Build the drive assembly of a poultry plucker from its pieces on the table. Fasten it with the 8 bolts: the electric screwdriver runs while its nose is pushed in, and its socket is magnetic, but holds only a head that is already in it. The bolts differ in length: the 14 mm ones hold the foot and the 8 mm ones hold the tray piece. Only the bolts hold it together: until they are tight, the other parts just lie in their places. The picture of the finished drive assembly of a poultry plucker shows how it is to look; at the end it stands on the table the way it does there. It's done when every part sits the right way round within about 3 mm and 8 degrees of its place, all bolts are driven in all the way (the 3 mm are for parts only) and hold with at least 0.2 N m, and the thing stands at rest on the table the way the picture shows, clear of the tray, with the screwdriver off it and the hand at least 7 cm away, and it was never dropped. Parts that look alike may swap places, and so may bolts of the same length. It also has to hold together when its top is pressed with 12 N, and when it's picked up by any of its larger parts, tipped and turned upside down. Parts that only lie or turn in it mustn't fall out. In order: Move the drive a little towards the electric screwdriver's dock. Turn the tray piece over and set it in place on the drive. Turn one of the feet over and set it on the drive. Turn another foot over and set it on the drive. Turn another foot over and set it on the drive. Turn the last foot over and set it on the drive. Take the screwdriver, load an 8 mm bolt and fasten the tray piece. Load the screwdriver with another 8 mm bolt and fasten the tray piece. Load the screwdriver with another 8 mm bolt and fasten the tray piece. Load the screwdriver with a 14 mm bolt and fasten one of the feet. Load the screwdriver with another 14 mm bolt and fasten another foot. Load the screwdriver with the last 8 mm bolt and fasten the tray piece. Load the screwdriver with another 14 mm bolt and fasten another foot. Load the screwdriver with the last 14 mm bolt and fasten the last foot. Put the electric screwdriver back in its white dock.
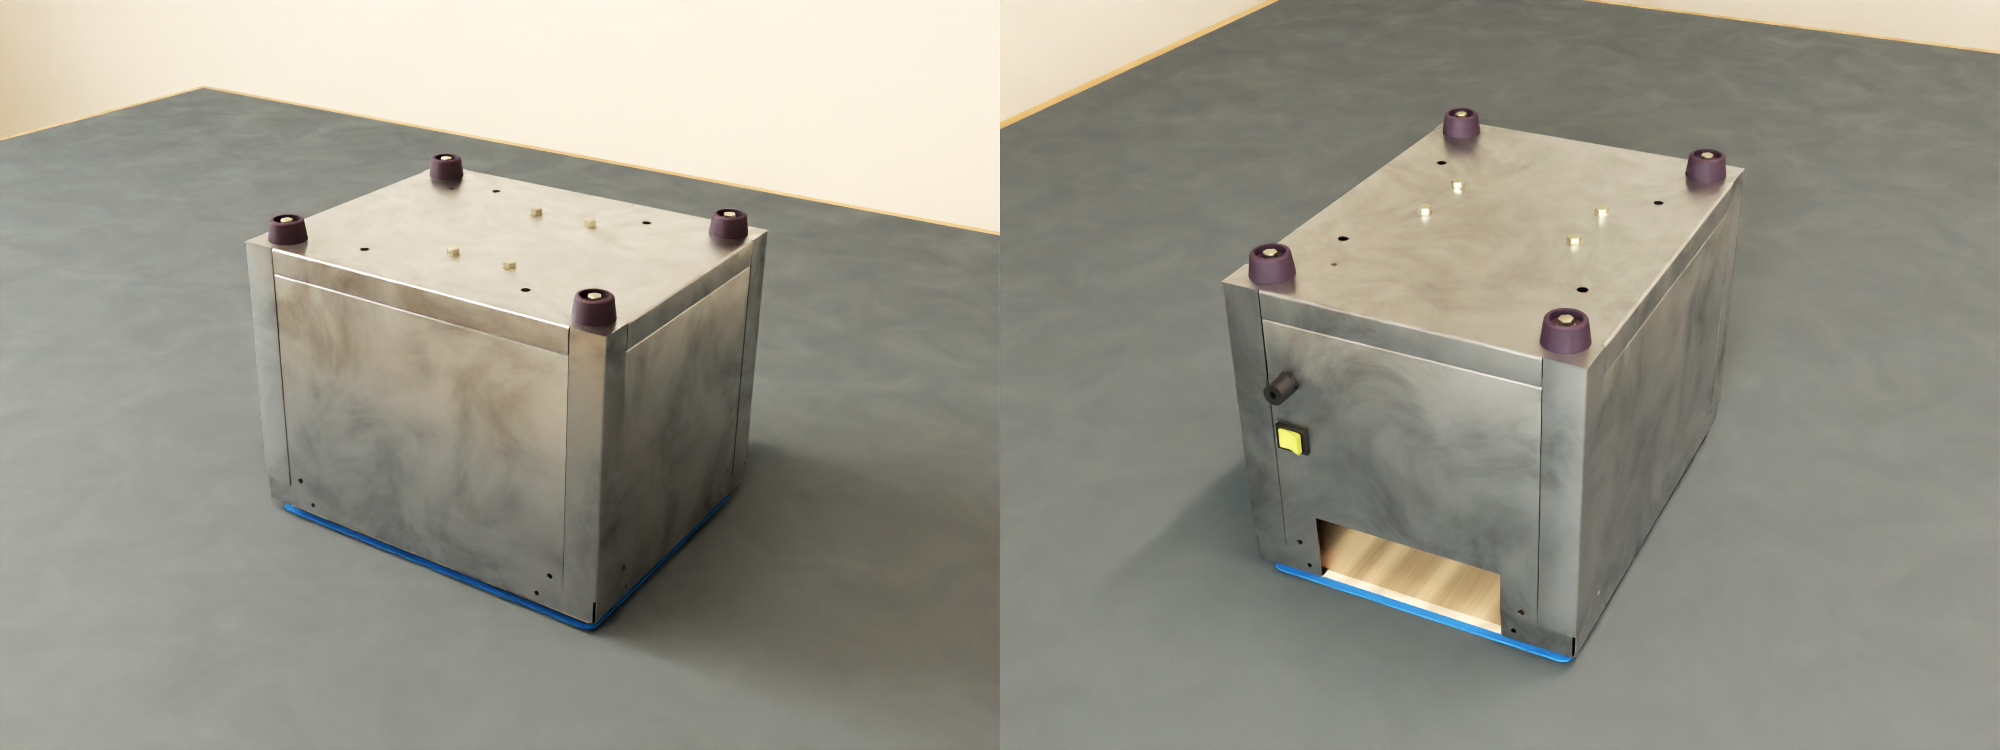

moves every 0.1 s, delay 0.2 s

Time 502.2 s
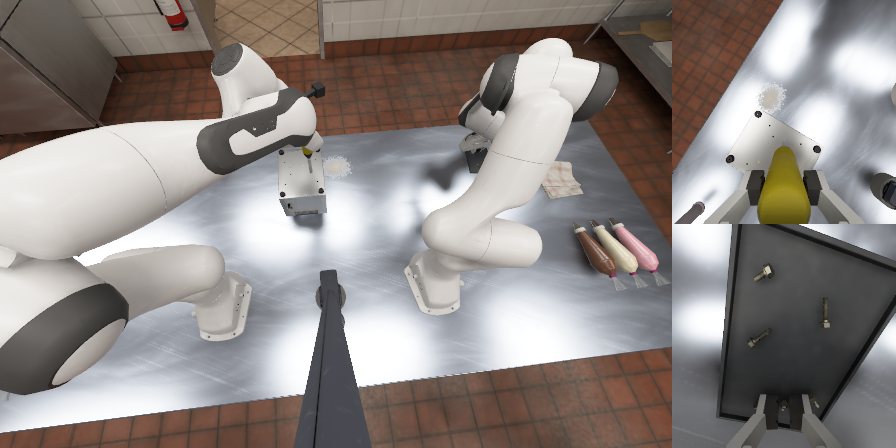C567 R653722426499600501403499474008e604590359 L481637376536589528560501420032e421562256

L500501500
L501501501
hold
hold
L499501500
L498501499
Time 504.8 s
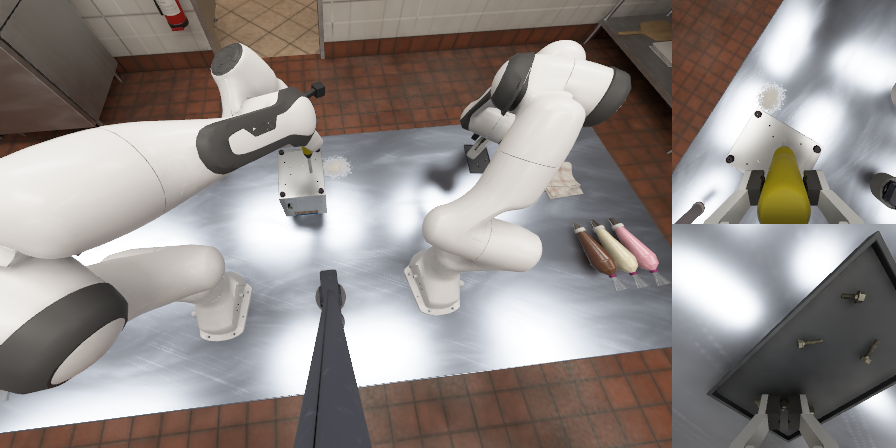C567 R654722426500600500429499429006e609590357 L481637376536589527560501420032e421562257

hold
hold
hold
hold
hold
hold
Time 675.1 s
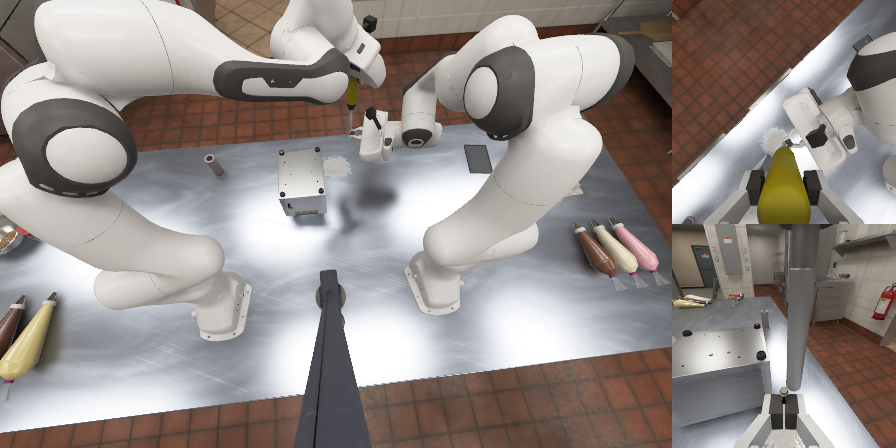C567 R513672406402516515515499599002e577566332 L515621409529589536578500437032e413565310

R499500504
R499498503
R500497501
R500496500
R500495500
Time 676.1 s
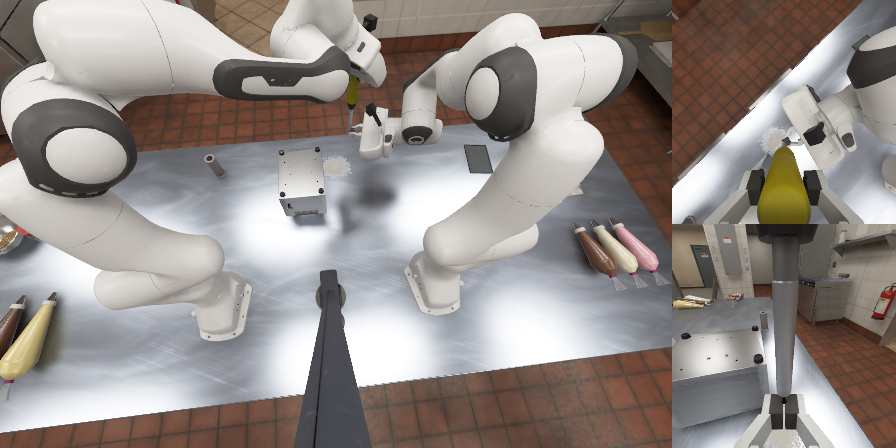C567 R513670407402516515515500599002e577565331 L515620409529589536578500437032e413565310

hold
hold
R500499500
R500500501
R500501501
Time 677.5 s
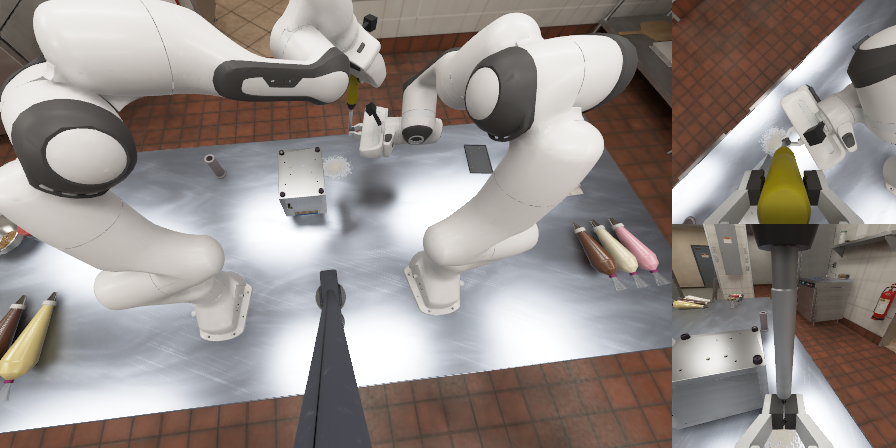C567 R513670408402516515515499599001e577565331 L515620409529589536578500437032e413565310

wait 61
R500500500
R500501500500500500514
R500502500500500500510
R501502499
R502502499
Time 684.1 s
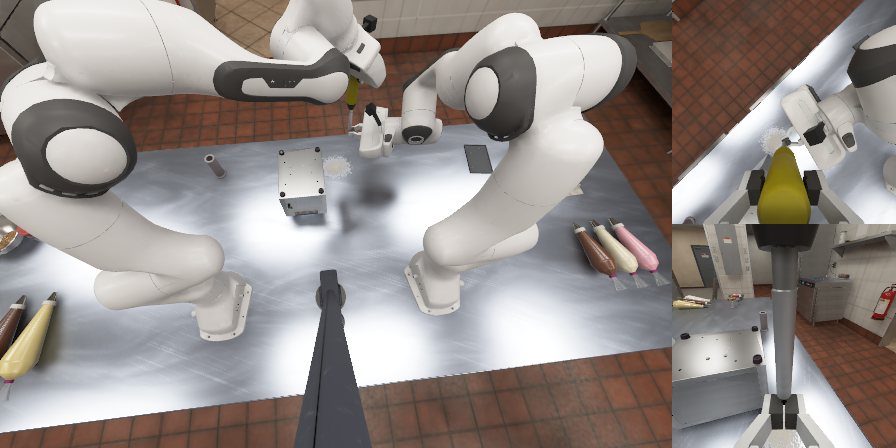C567 R513670408402516515515499599002e577566331 L515621409529589536578500437032e413565310

R503502499
R507501499 L500498500
R512501498501500499500 L499497500
R519502498504499497500 L498496499
R525505498508498495500 L497496499
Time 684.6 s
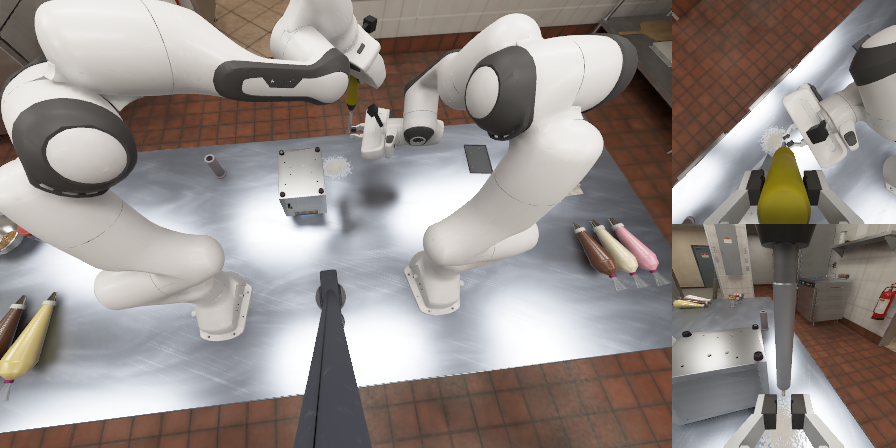C567 R516671407403516515515499599012e578565331 L514621409529589536578500437032e413565310

R531507499513497492500 L492497498
R535509499517495488500 L485498497
R537510499521493485500 L479500494
R539511499523492484500 L475506491500502501500
R541512499523490483500 L470511490500505502500
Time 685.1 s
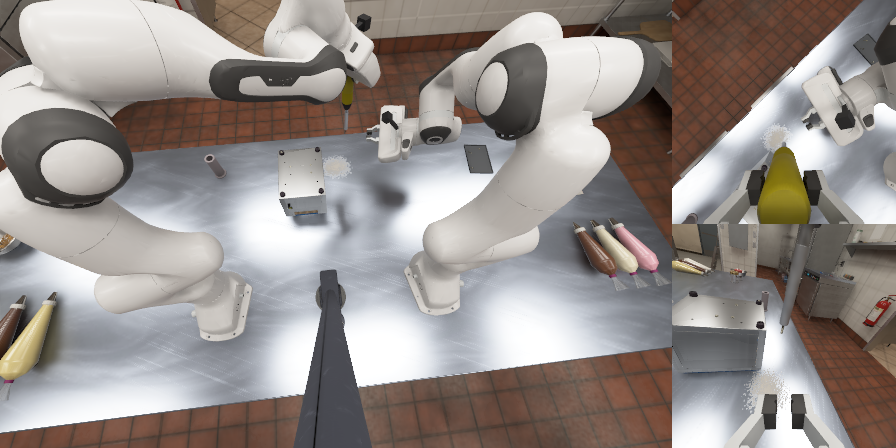C567 R530674406405527514508475597012e581564329 L510620408529589536578500437032e413563306

R542512501524489483500 L465513490500508502500
R542512501524487483500 L465511490500510501500
R542512501523486482500 L469510490500511500500
R541512501522485482500 L478510491500511501500
R541513500521484483500 L485510495499508501500
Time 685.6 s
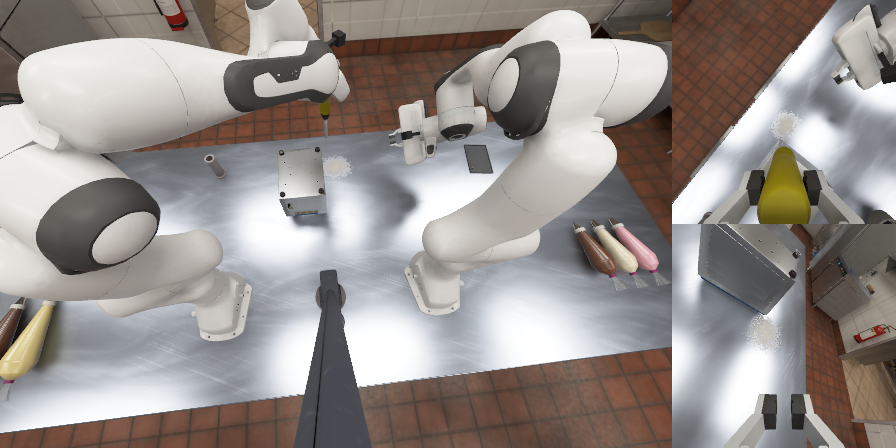C567 R554681406415551512472436571012e586563326 L492626402534589531567501425032e424560282

R540513500521483483500 L492508498499505500500
R540512500520482483500 L497506500
R540511500519481483500 L500503500
R541511500518479484500
R542511501517478484500
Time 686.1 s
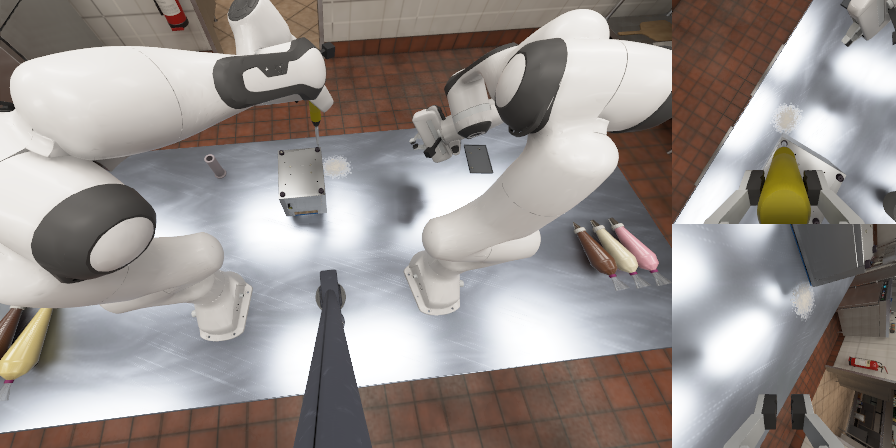C567 R574687406428568511438429533012e588563325 L487630401536589528560501420032e423560281

R541512502516478484500
R539513501515477484500
R541513500513476484500
R542511501512475484500 L500499499500501500500
R542511501511475484500
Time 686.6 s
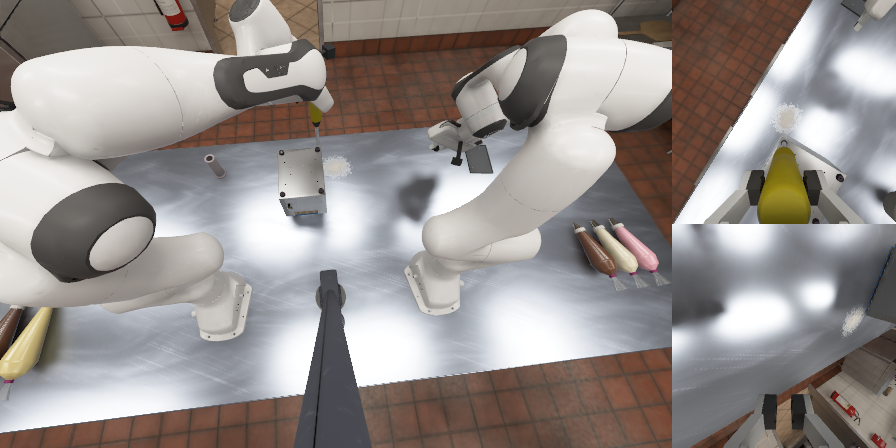C567 R596693406446584507417448482012e590564328 L488630401536589528560501420032e423560281

R541512500510474485500
R542512498509474485500
R542512498508473485500e502506512
R542513499506472485500
R541514499504472485500
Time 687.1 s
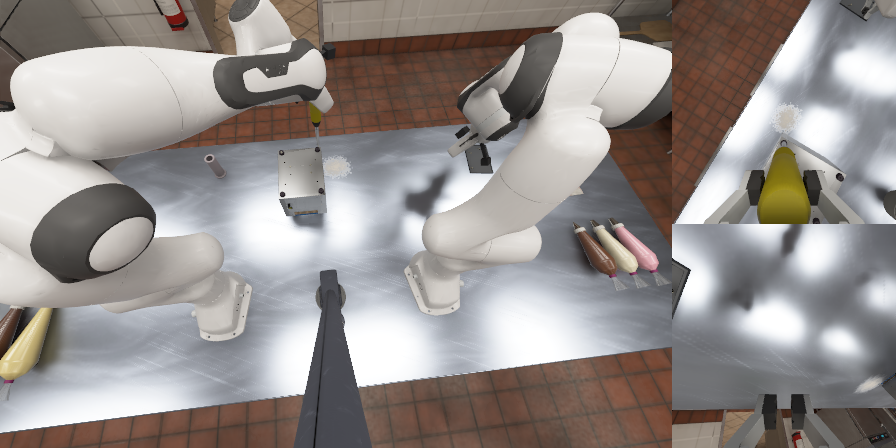C567 R620700405470595504430481431012e593567334 L487630401536589527559501420032e423560281

R542513498503473486500
R539513498502474487500
R534515499501477488500
R526516501501482491500
R519516500501488493500
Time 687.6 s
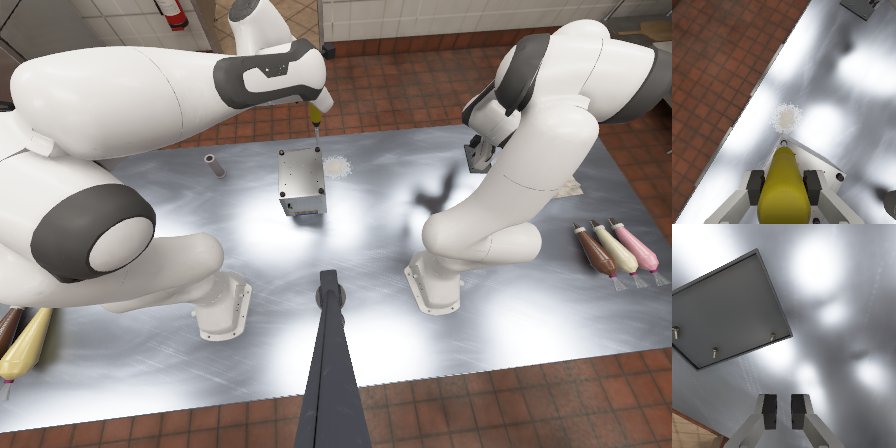C567 R641707405493600500469497405012e597572341 L488630401536589527559501420032e423560281

R510514499500493496500
R504511499500497498500
R502507500
hold
hold
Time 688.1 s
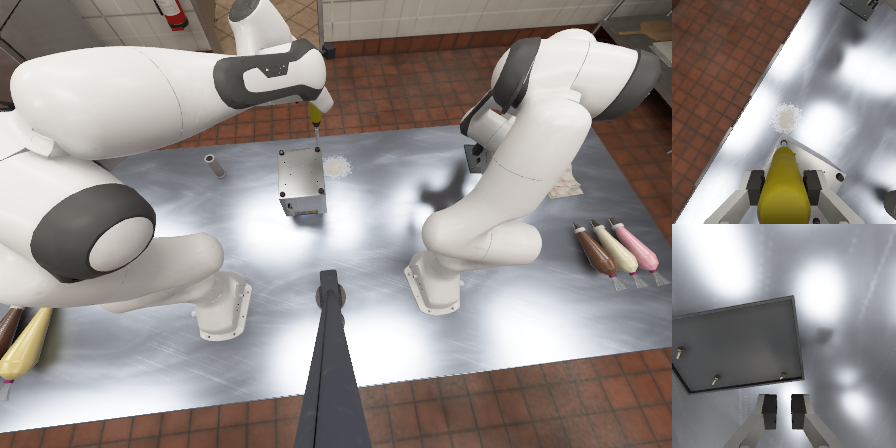C567 R647713404499600499482499402012e599576347 L488630401536589527559501420032e423560281

hold
hold
hold
hold
hold
hold
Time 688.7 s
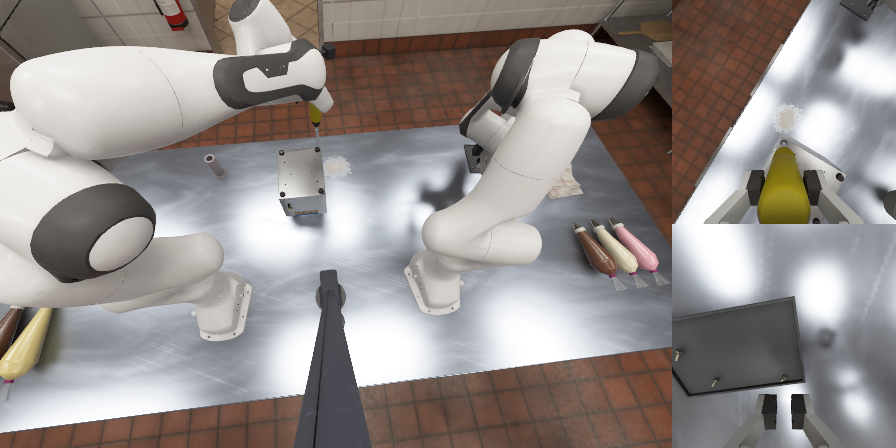C567 R647713404499600500481499402012e599576347 L488630401536589527559501420032e423560281

hold
hold
hold
hold
hold
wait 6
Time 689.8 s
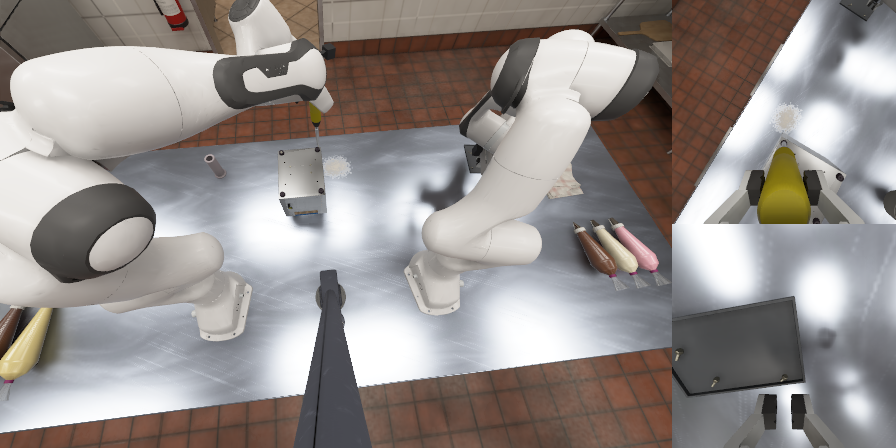C567 R647713404499600500481499402012e599576347 L488630401536589527559501420032e423560281

hold
hold
hold
hold
hold
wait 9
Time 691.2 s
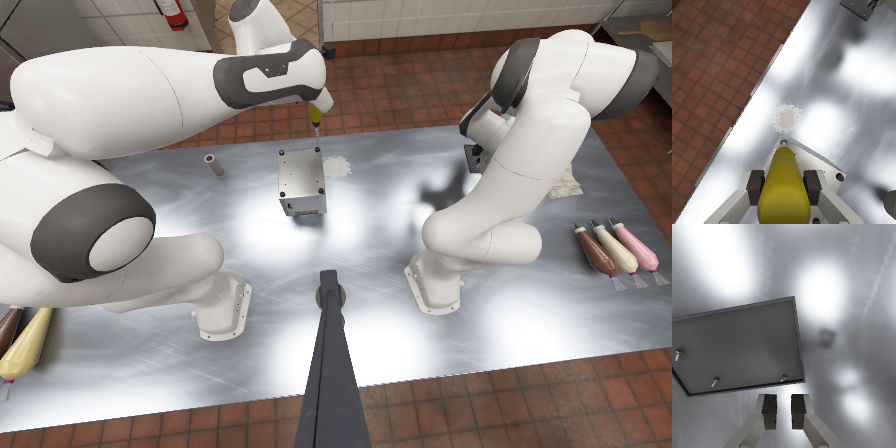C567 R647713404499600500481499402012e599576347 L488630401536589527559501420032e423560281

hold
hold
hold
hold
hold
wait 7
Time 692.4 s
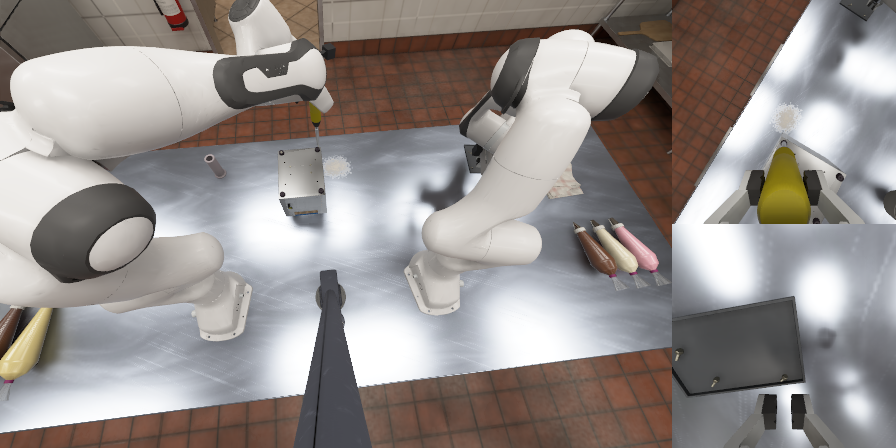C567 R647713404499600500481499402012e599576347 L488630401536589527559501420032e423560281

hold
hold
hold
hold
hold
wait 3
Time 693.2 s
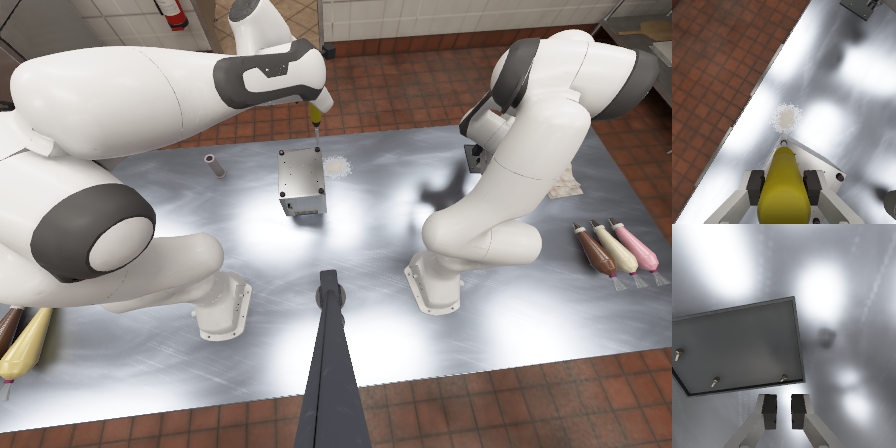C567 R647713404499600500481499402012e599576347 L488630401536589527559501420032e423560281

hold
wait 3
R500501500500501500500 L499500500
R500504500500502500500 L498501500
R500508500500503500500 L497502499
R501512499500505500500 L496503498
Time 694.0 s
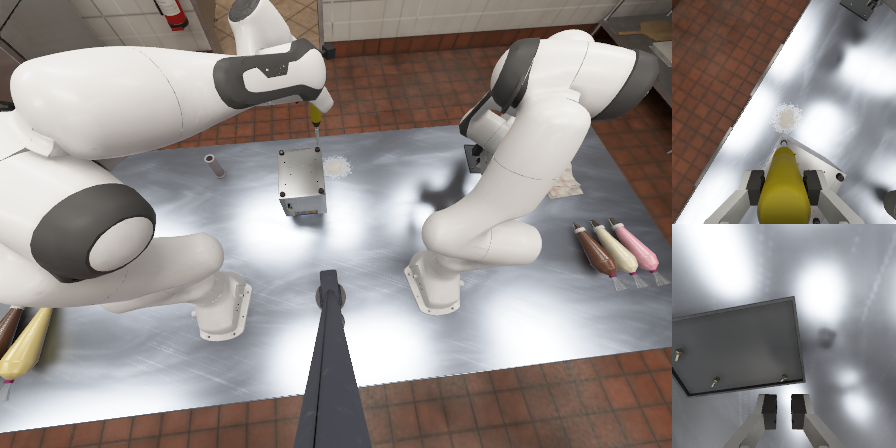C567 R647713404499600500481499402012e599576347 L487630401536589527559501420032e423560281

R501513499500504500500 L497503498
R501513499500503500500 L499502499
R500510500 L500501500
R500508499 L500502500
R500505500 L500502501
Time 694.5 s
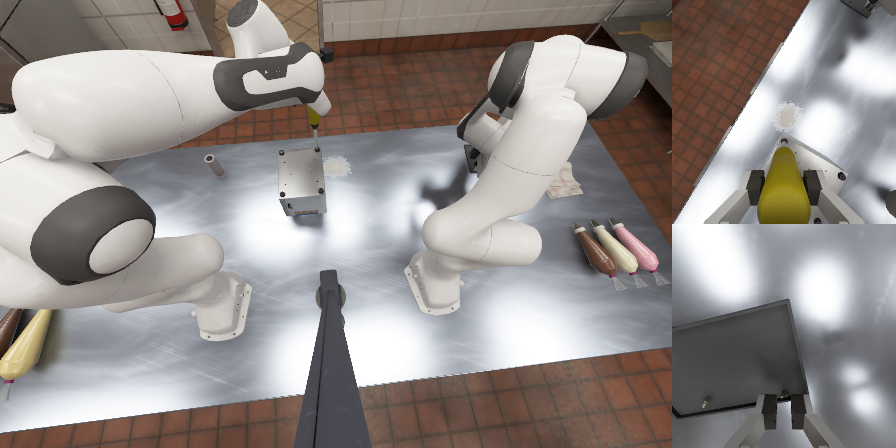C567 R647719404499600500475499403012e600579350 L486632400536589528559501420032e423560281

R500504500500500500488 L500502501
L500502500
L500503499
hold
hold
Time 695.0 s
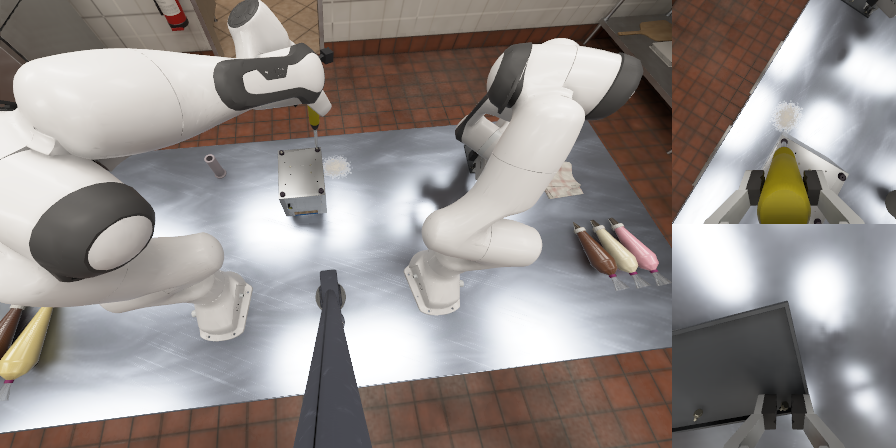C567 R647721404499600499474499403009e601581352 L486633400536589527559500420032e423560282

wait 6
R500501500
R501500500
R502500500
R505499499
R507499499
R509499500
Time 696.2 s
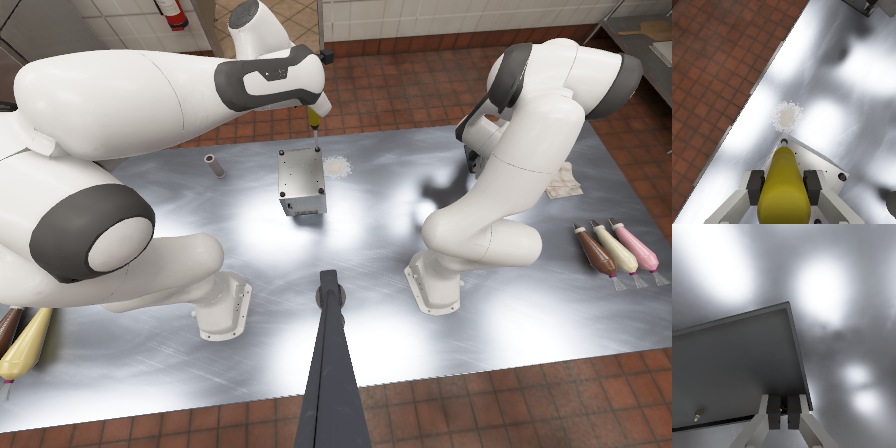C567 R648721404499600500474499403005e601581352 L486633400536589527559501420032e423560281

R509500500
R509500500
R507501500
R505501499
R503501499
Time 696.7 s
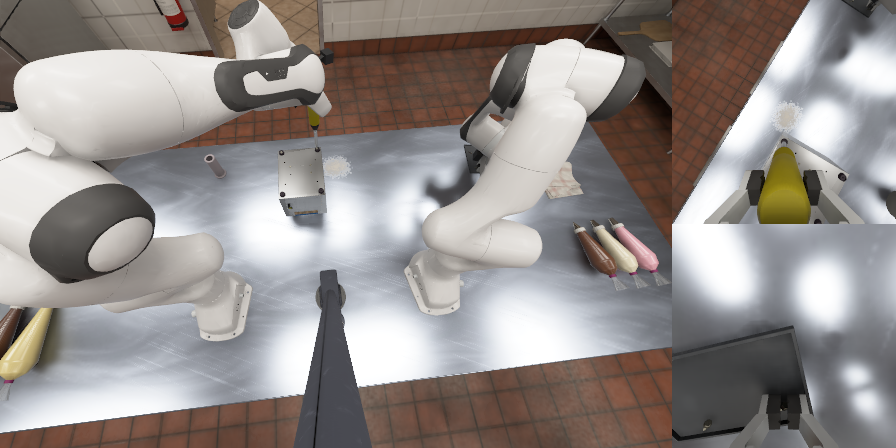C567 R652721404499600500474499403005e604582352 L486633400536589527559501420032e423560281

R501501499500500499515
R500501500500500500505
R500501500500500500500
hold
hold
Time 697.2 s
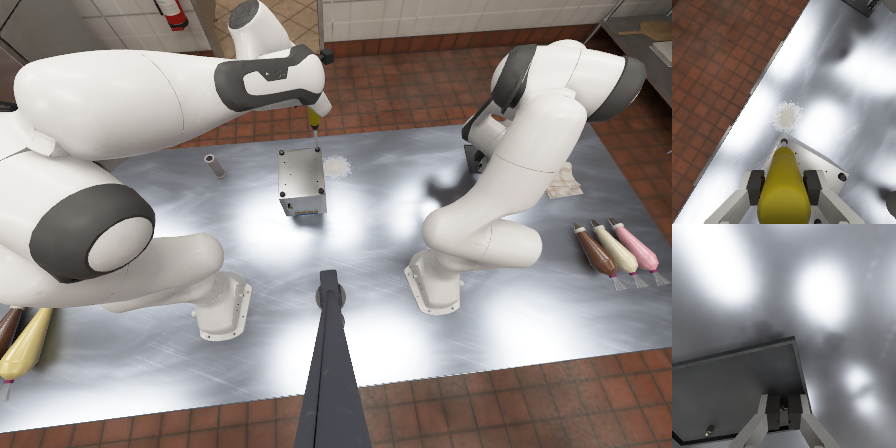C567 R654721404499600500474500403020e604582352 L486633400536589527559501420032e423560281

hold
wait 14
R499499501 L500503500
R499497502
R499493502500501500500 L500503501
R499490501500503500500 L499504501
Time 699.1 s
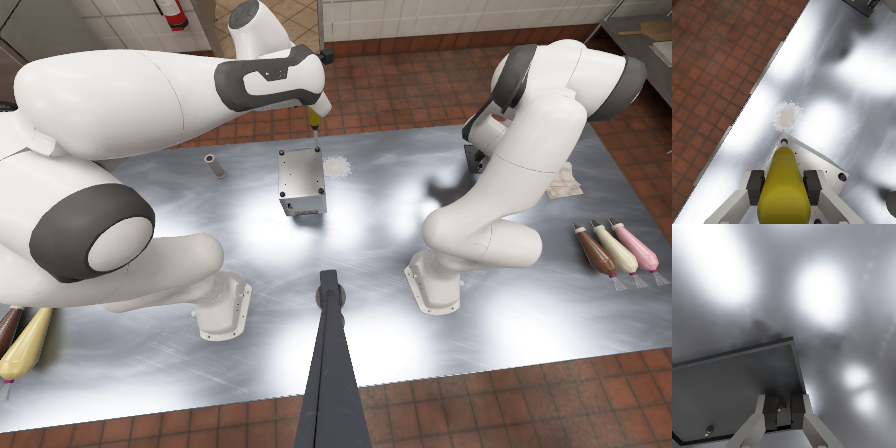C567 R653721404499600499474499403010e604582352 L486633400536589527559501420032e423560281

R497488502501506500500 L499504500
R494489502500509500500 L500505500
R492491503500512500500 L500505501
R492493503500513500500e488497500
R494494503500513500500 L498504501
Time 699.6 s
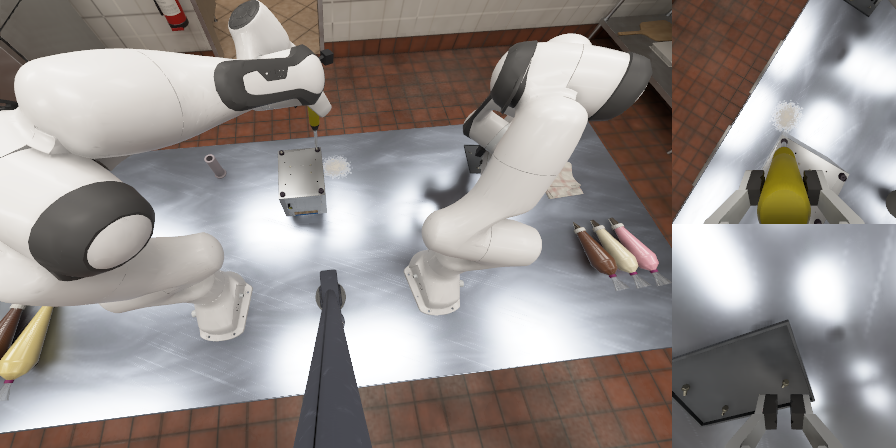C567 R651715405499600500461500408010e600578349 L486634401536589527559500420032e423560282

R495494504500511500500 L499504500
R497496502500508500500 L500504498
R498498502500504500500 L501504497
R499499501499502500500 L502504497
L503504498
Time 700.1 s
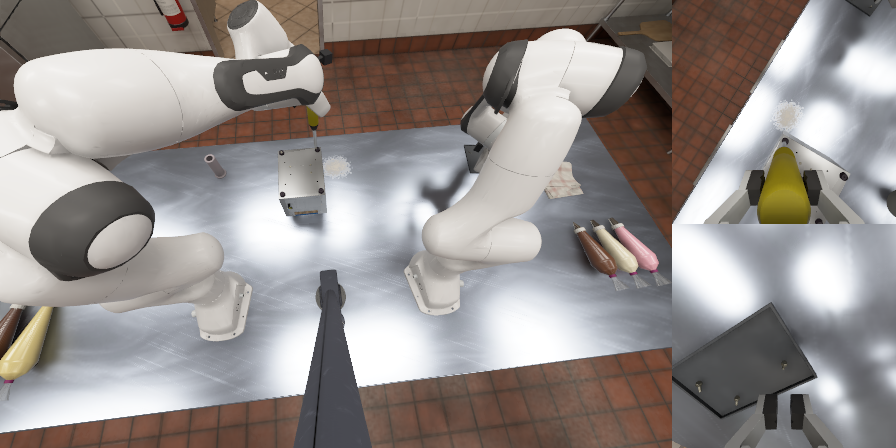C567 R649713406499600500446500416010e597577349 L485634400536589527560501420032e423560282

L503504499
L503504500
L502504502
L501504503
L498500503
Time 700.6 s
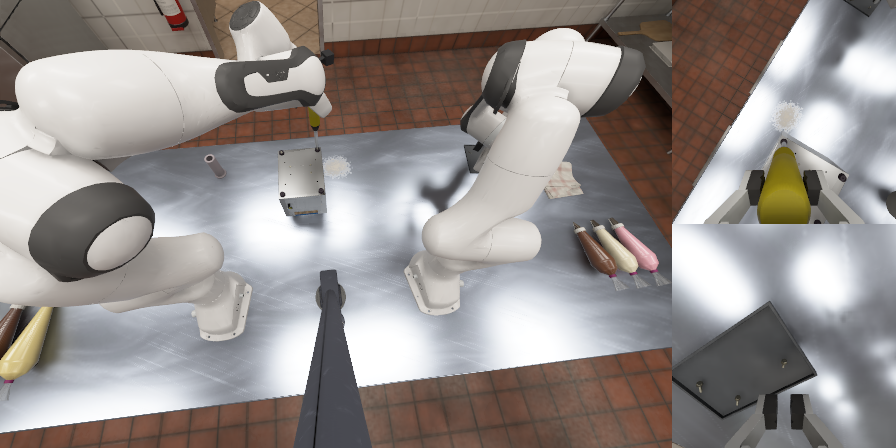C567 R648713406499600500445499416010e596577349 L487635400536589527559501420032e423560283

L497500501
L496500500
L497500498
L500501498
L502501498
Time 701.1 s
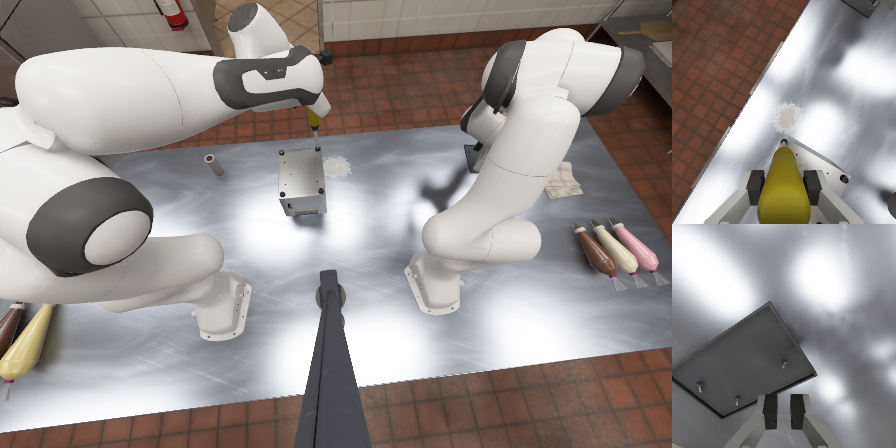C567 R648713406499600500445499416010e596577349 L486634401537589527559500420032e422560283

L502501499
hold
hold
hold
hold
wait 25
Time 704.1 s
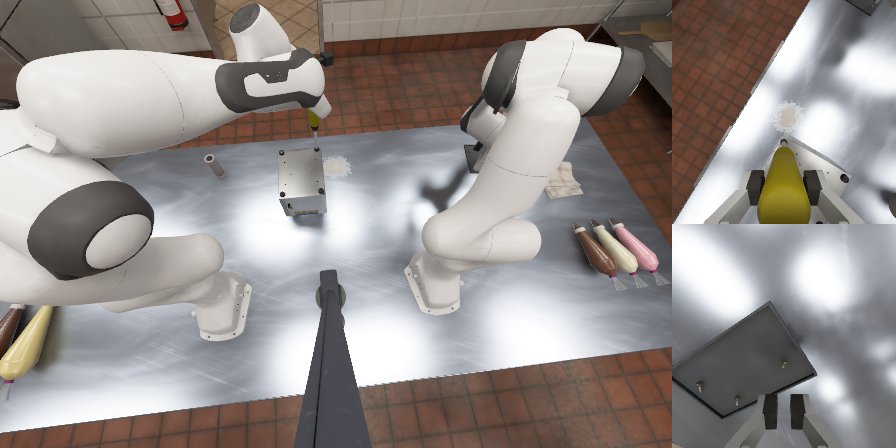C567 R648713406499600500445499416010e596577349 L486635400536589528559501420032e423560282

hold
R500501500500502500500
R500503500500504500500 L500501500
R501507501500508500500
R501509501500512500500 L499502499
R501512501500512500500
R500512502501510500500 L500502500
R500512501500506500500 L501502500
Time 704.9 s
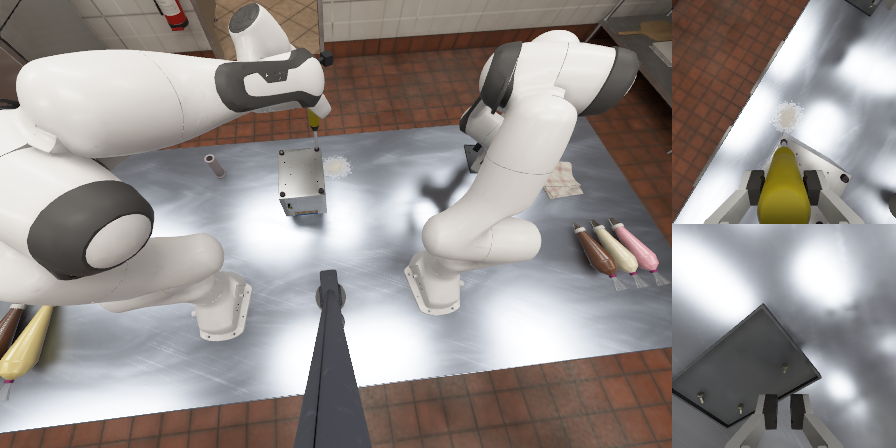C567 R649715407499600500436499423010e596579351 L486635400536589528559501420032e423560282

R500510500500503500500 L502502501
R501508499 L501502501
R500505499
R500503500 L499501500
R499502501500500500496 L498501499
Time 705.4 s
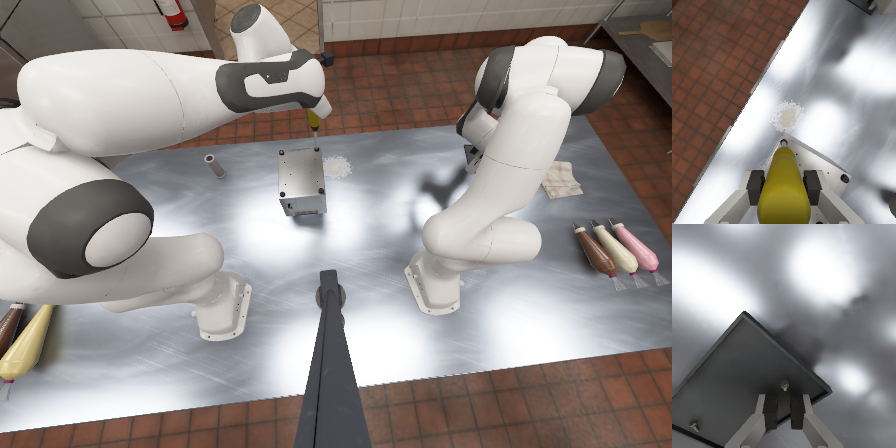C567 R649721407499600500428499430010e597583355 L486635401536589528559501420032e423560283

R500501500 L498501498
L499502497
L500502497
L501502497
L502501499
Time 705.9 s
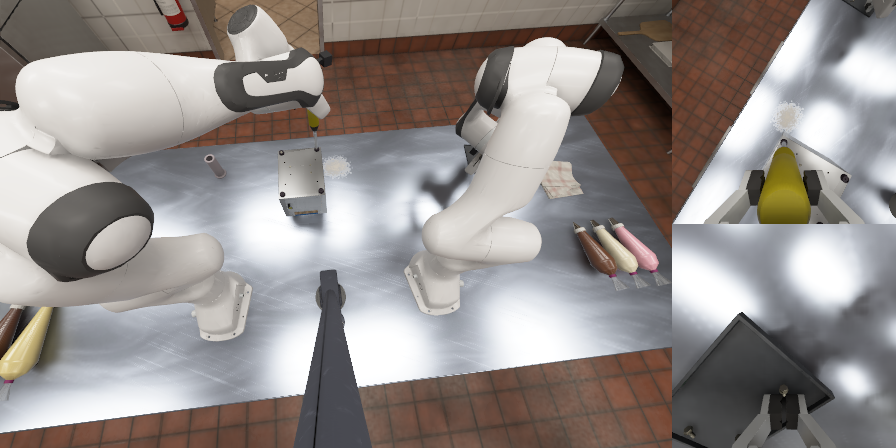C567 R649722407499600500428499430003e597583356 L486635400537589528559501420032e423560281

R500501500 L503501501
L502501502
R500501499 L502501503
L501501502
L499501502
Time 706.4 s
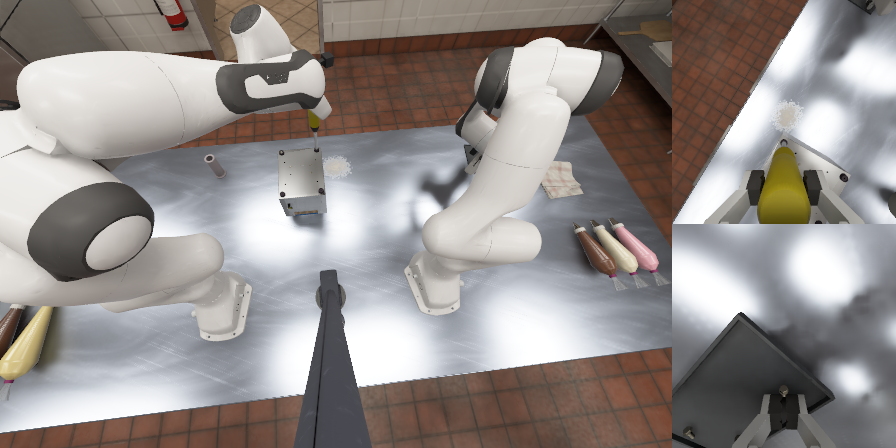C567 R649722407499600500428499430003e598584356 L486635400536589527559501420032e423560282

L497501501
R501501500 L497501500
L497501499
L499501498
L501501499
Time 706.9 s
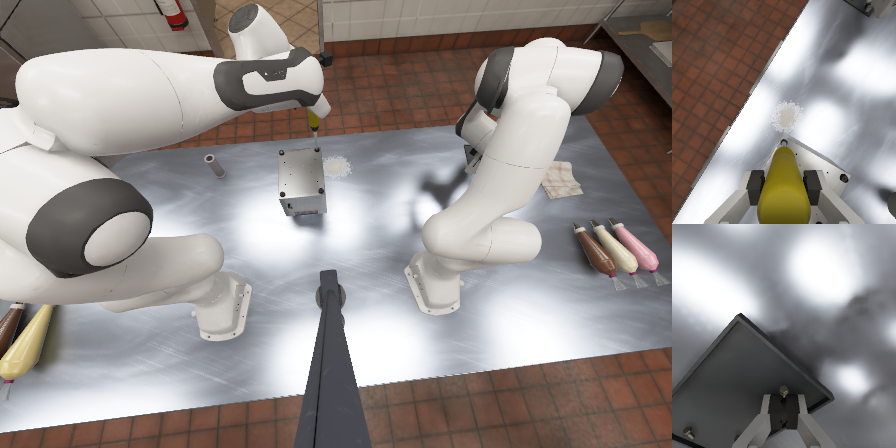C567 R649722407499600500428499430003e598584356 L486635400537589527559500420032e423560282

L503501500
hold
L501502501
L500504501
L500505501
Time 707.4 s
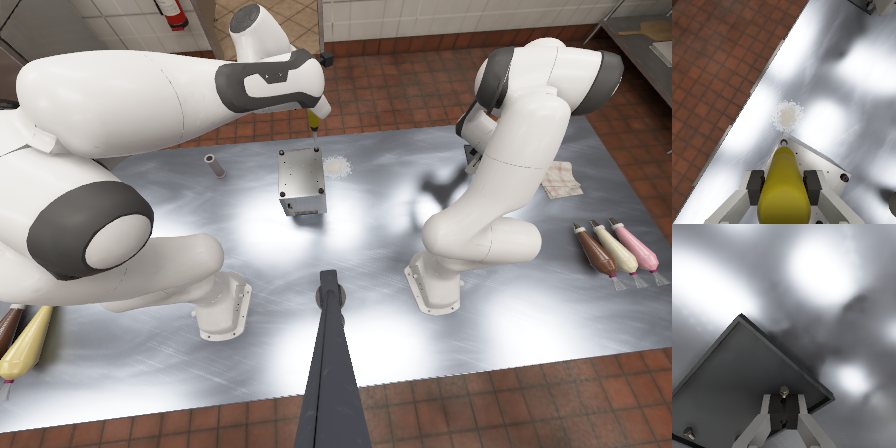C567 R649722407499600500428499430003e598584356 L486635400536589528559501420032e423560282

L500506500
L501506500
L501506500
hold
hold
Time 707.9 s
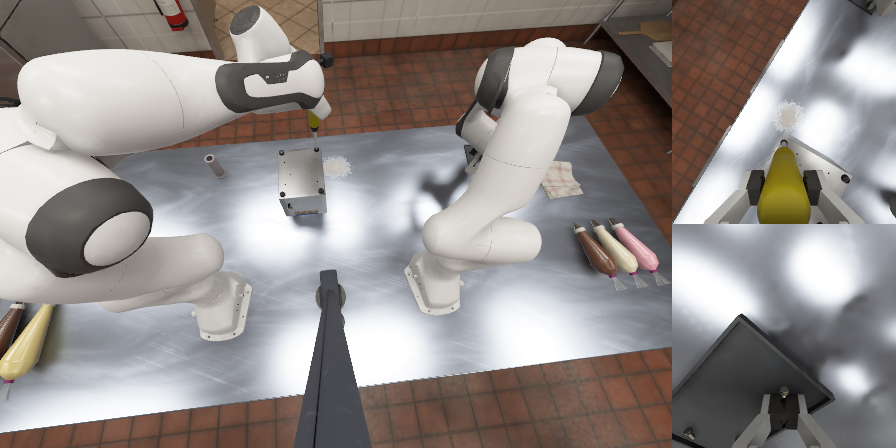C567 R649722407499600500428499430003e598584356 L486636401536589528560501420032e422560283

hold
hold
hold
hold
hold
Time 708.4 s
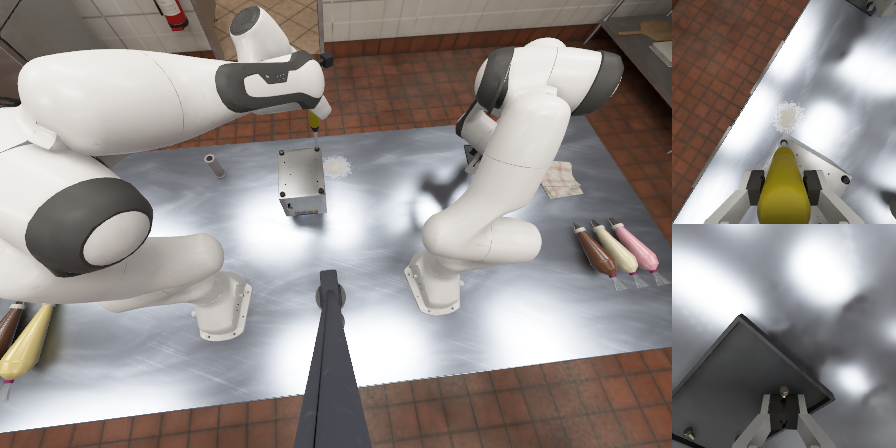C567 R649722407499600500428499430003e598584356 L486636401536589528560501420032e422560283

hold
L500507499
hold
hold
hold
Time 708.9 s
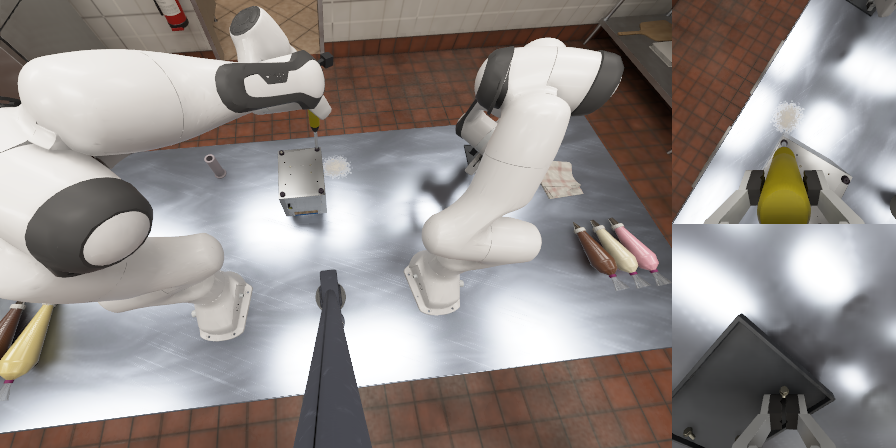C567 R649722407499600500428499430003e598584356 L486635401536589528560501420032e422560283

hold
hold
hold
hold
hold
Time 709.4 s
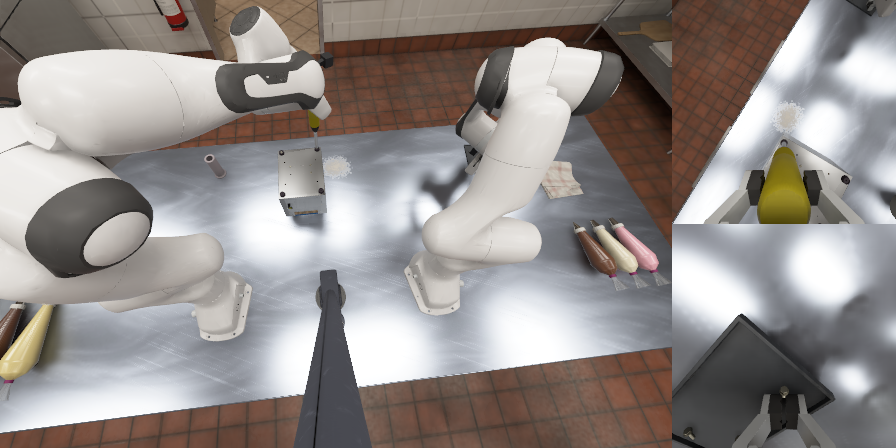C567 R649722407499600500428499430003e598584356 L486635401536589528560501420032e422560283

hold
hold
hold
R500501500500500500495
hold
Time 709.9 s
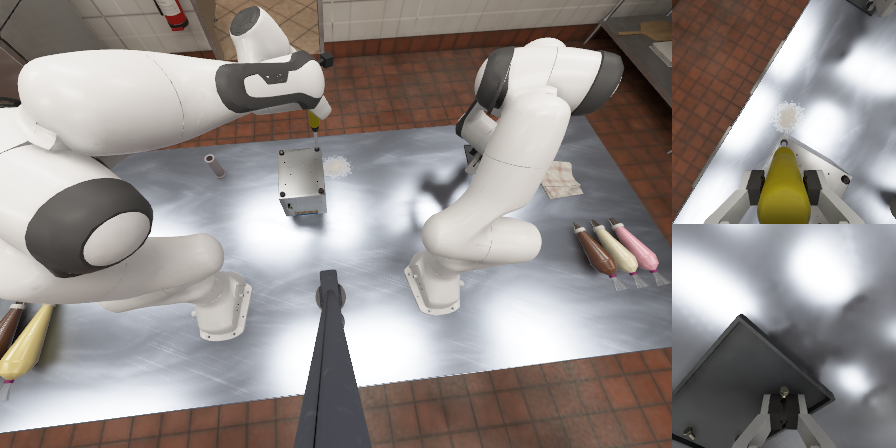C567 R649722407499600500428499430003e598584356 L486636401536589528560501420032e422560283

L499505499
L500504499
L500502500
L501500500
L500498500
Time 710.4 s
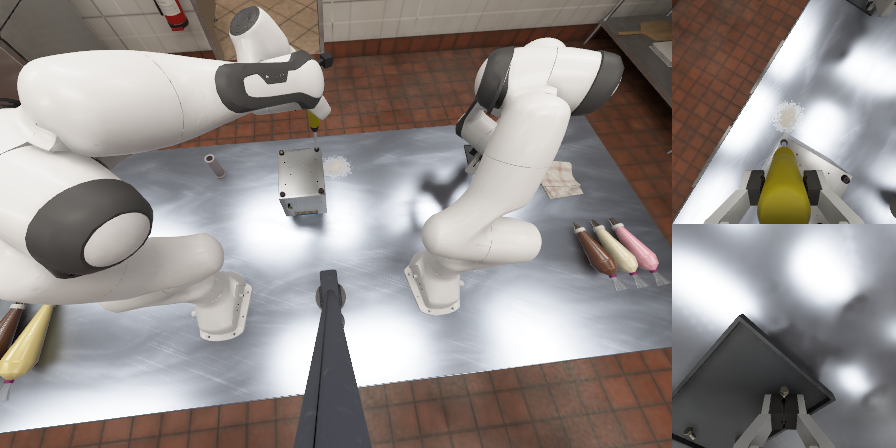C567 R649722407499600500428499430002e598584356 L486636400536589528560501420032e422560283

L500497499
L500496500
R500500500 L501496500
R500498500
R499494500 L500499499
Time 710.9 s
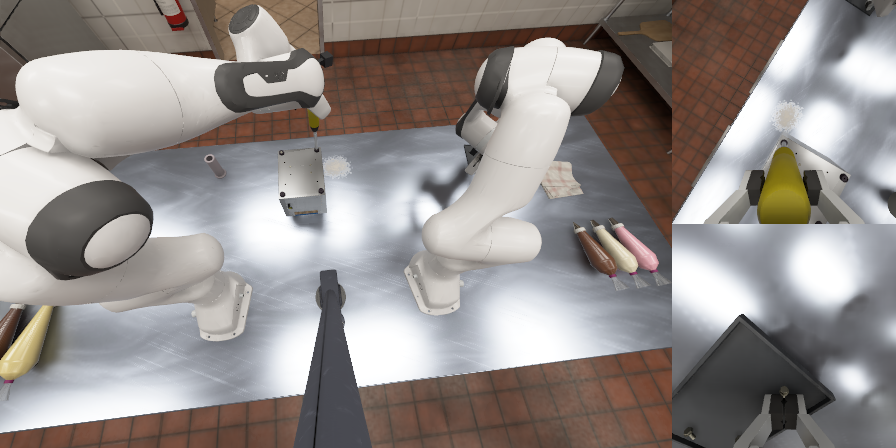C567 R649722407499600500428499430002e598584356 L486635400536589527559500420032e423560282

R499489501 L500500499
R499485501 L500500500
R499484501
R500485501 L500501501
R500489500
